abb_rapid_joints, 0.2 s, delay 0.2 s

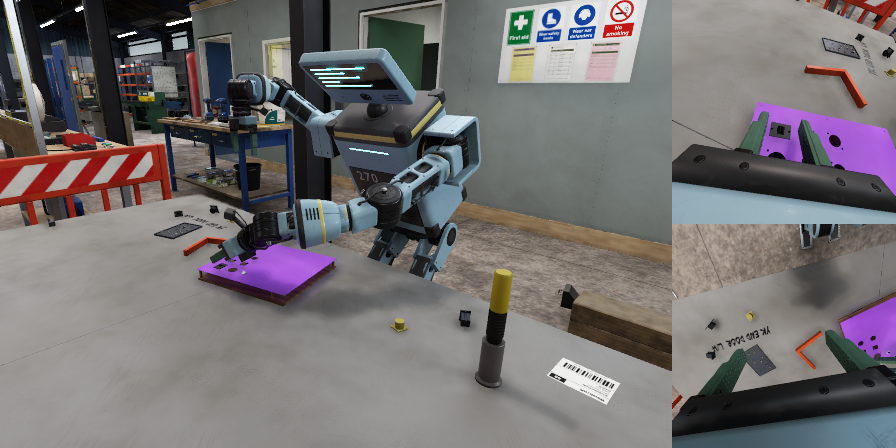R joints 20 120 25 113 122 -89 33, 404 -389 302, 0 0 -100, 0 100 0, 110. L joints 101 4 -74 43 114 -45 120, 693 -86 69, 21 -82 -54, -97 -25 2, 42. Torso joints 356. Base. Camera 1207 896 523, -66 -67 -32, -71 70 0
T_ROB_R: MoveAbsJ [20.4,120.0,25.3,113.5,122.1,-89.5,32.8], vmax, fine, tool0;
T_ROB_R: g_MoveTo 110.0;
T_ROB_L: MoveAbsJ [100.6,3.8,-73.9,42.5,113.8,-45.3,119.5], vmax, fine, tool0;
T_ROB_L: g_MoveTo 42.3;
Set_torso [356.2];
Set_base [0.0,0.0,0.0];

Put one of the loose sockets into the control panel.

T_ROB_L: MoveAbsJ [103.3,6.5,-74.2,47.8,112.3,-46.0,125.1], vmax, fine, tool0;
T_ROB_L: g_MoveTo 54.2;
Set_base [0.0,0.2,0.0];
